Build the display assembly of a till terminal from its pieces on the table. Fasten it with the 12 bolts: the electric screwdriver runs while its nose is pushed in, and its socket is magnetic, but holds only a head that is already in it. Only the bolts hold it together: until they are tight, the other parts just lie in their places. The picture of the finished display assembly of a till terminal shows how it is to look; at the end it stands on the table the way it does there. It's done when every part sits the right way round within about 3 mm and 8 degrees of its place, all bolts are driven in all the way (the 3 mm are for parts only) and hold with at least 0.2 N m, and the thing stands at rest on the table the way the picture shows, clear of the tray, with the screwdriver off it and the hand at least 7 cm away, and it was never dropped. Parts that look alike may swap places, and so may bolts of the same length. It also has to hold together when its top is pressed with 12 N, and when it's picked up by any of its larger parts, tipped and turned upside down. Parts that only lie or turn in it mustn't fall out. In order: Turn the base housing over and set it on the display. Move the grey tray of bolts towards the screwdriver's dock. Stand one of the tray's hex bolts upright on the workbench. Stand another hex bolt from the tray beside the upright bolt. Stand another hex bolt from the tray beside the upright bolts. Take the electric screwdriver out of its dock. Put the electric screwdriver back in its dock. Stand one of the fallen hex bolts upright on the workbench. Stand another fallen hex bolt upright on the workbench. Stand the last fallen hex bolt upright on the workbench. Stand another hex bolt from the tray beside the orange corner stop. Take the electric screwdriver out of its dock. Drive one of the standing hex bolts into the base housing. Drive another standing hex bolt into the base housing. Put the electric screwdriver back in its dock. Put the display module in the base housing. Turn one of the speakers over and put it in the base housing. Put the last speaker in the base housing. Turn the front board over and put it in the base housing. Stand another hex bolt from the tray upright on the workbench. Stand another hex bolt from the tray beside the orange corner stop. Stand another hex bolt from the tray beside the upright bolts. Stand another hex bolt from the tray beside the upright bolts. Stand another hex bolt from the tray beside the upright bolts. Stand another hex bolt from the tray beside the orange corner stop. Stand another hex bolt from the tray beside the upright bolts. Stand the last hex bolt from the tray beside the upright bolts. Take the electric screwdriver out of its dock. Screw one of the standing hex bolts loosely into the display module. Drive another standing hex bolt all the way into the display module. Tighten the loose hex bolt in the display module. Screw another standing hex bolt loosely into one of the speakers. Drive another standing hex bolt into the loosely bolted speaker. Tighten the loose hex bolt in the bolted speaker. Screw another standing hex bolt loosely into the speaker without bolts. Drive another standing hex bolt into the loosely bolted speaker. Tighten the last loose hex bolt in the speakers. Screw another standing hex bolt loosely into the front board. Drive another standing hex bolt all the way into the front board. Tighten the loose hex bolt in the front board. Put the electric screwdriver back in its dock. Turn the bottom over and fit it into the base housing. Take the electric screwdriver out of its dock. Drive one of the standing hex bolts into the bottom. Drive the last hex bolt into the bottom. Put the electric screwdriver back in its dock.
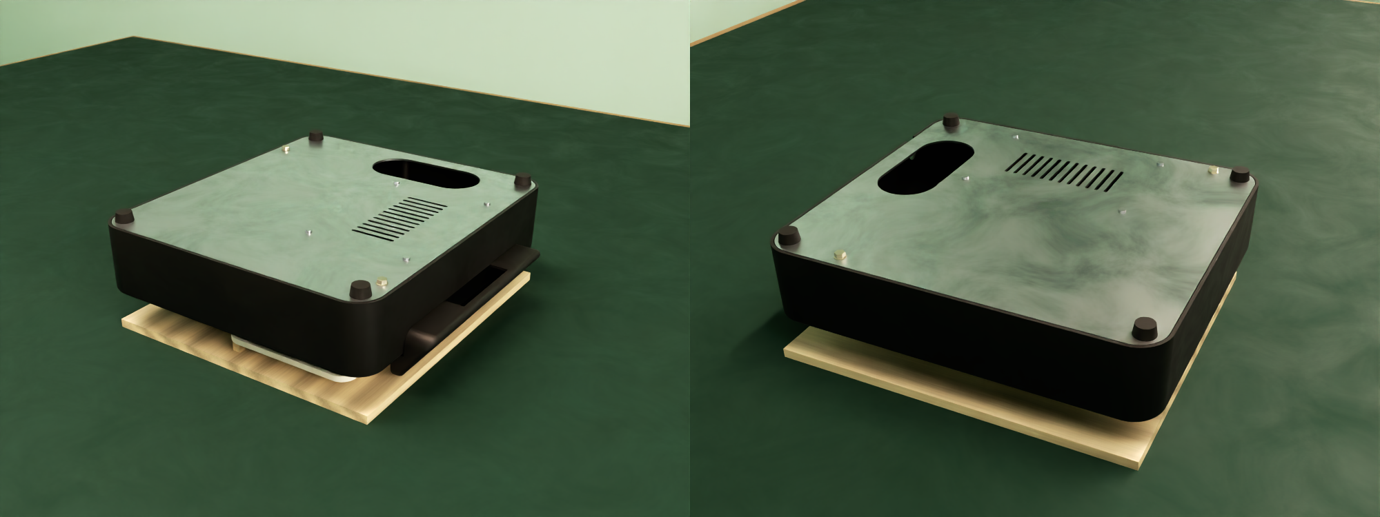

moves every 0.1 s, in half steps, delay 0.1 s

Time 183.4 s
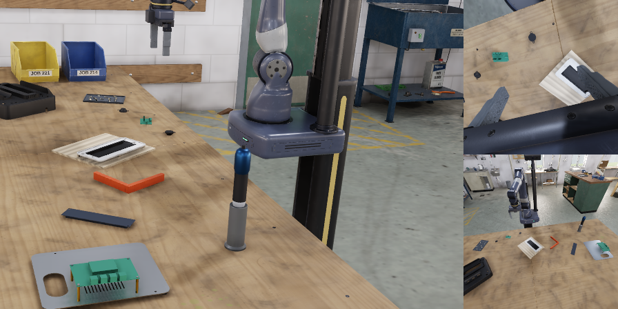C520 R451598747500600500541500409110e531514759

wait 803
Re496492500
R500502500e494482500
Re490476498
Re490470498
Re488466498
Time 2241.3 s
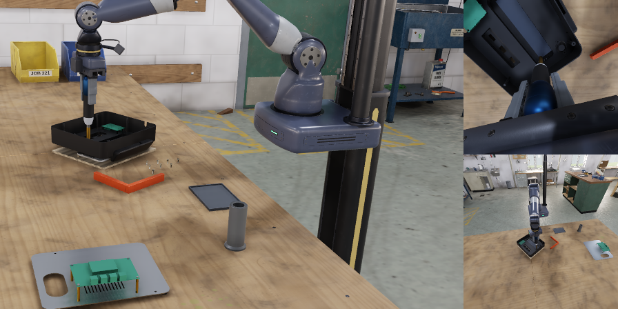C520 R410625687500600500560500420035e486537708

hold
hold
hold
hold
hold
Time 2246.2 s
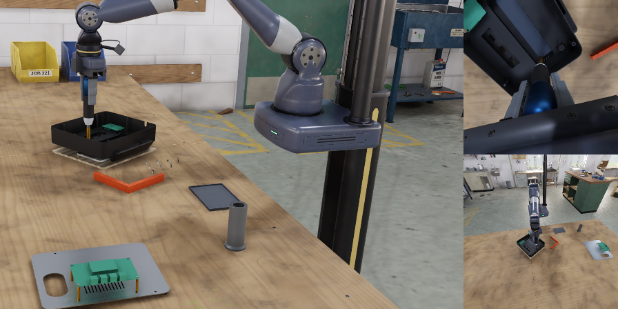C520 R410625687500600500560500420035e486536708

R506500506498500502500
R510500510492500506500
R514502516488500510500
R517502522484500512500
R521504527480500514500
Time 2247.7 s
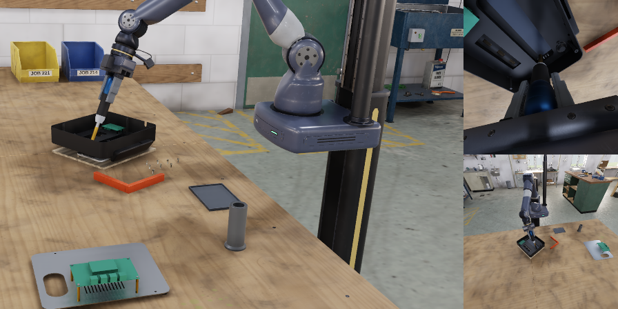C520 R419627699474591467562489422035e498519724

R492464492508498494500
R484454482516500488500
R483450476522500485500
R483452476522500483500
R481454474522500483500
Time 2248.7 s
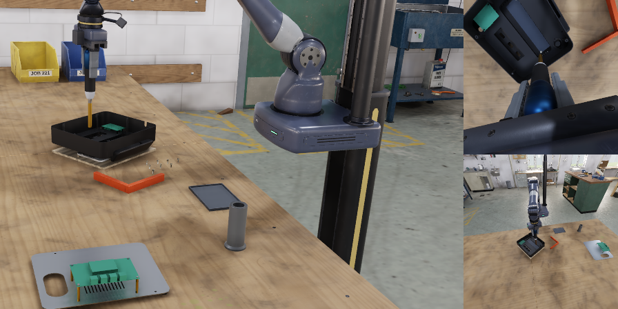C520 R410606687500600500561500421035e490530710

hold
hold
hold
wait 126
R508498506500502500500
R518498514500504500500
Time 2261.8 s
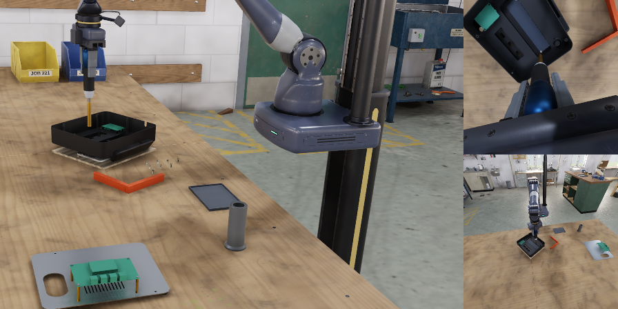C520 R410606687500600500561500421035e489531709

R529500529500510500500
R541502545500514500500
R553506559500518502500
R560510565498520502500
R564512568498522500500
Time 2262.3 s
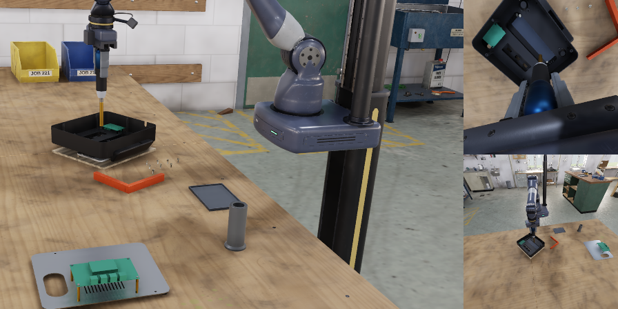C520 R418608696499600500552500415035e497522714

R560512565500522500500
R557516561500520500500
R551524555500516500500
R539530541500512500500
R525530525500508500500
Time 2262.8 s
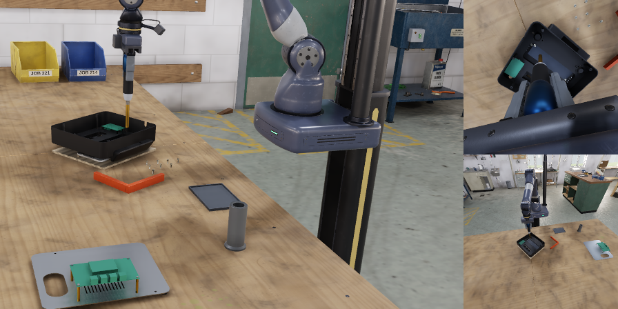C520 R434614713498600499535500406035e507512723

R514526510
R508520502
R502508500
R502500500
hold
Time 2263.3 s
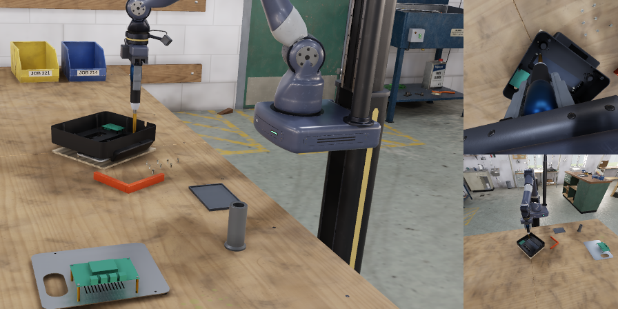C520 R437620716498600499531500405035e507512724

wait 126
R502500502
R502506500
R502508500
R500508500
R500506502
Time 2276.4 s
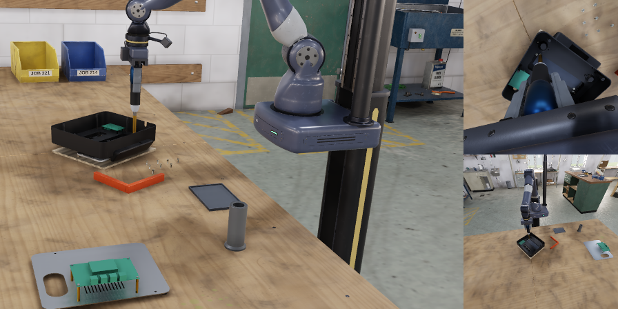C520 R437622716498600499532500405035e506513724

R502504502
R504504502
R504506500
R504508500
R504510502
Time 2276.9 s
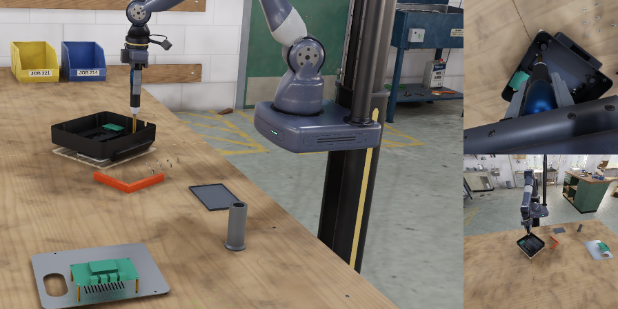C520 R437624716498600499532500405035e505513724

R504510502
R502510500500500500500
R500510500
R500510500
hold
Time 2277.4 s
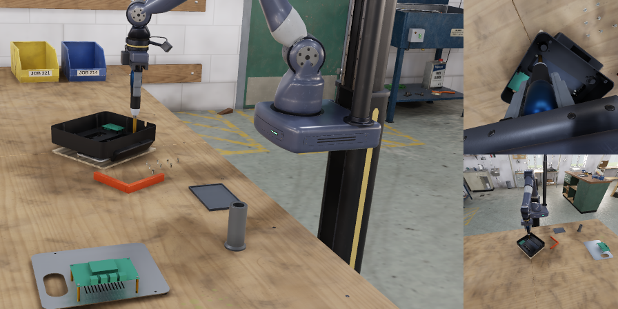C520 R438625716498600499532500405035e505514724

hold
R502508502
hold
R500508502
R500508502
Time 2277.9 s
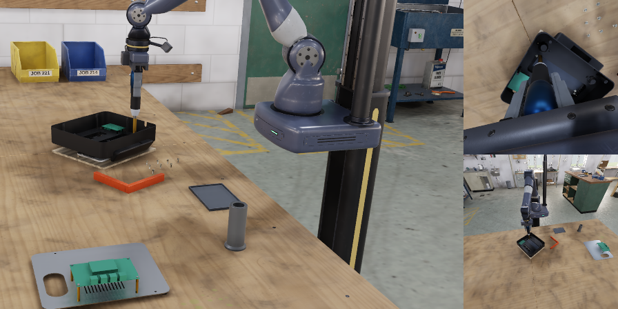C520 R438625716498600499532500405035e505514724

hold
hold
hold
hold
hold
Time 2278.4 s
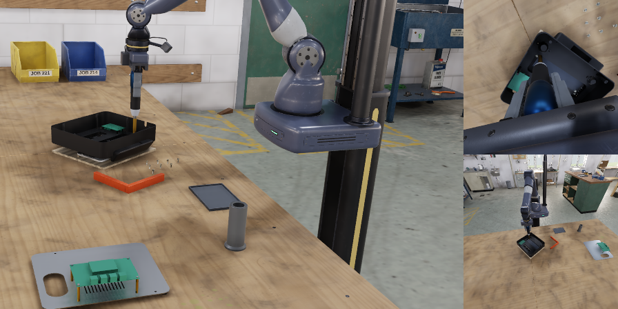C520 R438625716498600499532499405035e504514724

hold
hold
hold
hold
hold
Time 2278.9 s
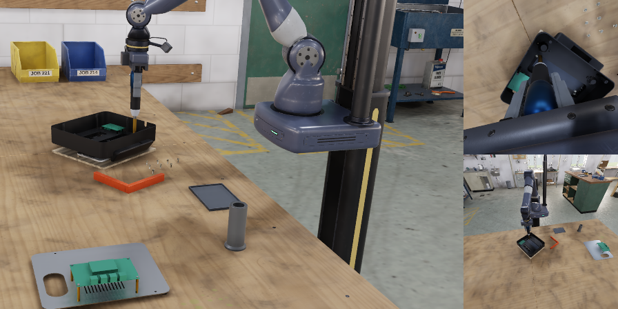C520 R438625716498600499532499405035e504514724

hold
hold
hold
hold
hold
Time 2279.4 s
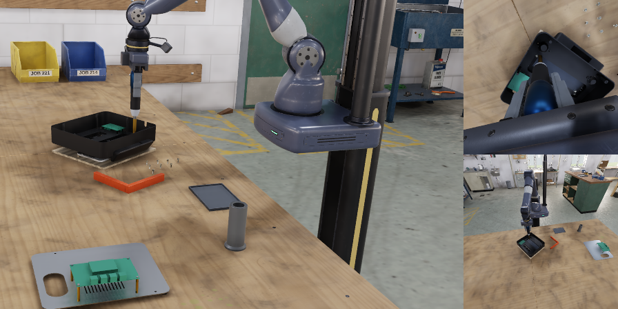C520 R438625716498600499532499405035e504514724

hold
R502504502
R500500502
R500498502
hold
